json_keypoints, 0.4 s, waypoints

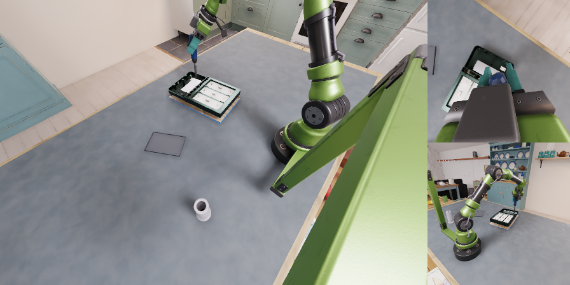R 581 -20 199, 42 38 -82, 72 -69 4, 34. Camera 27 448 533, 36 -41 -84, -75 -67 0
{"arm": {"points": [530.7, -65.2, 297.5, 561.8, -0.9, 197.4, 600.3, -38.2, 199.8]}}

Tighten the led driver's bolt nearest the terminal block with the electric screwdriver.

{"arm": {"points": [533.8, -66.4, 298.1, 574.6, -14.4, 197.4, 589.0, -28.3, 198.0]}}
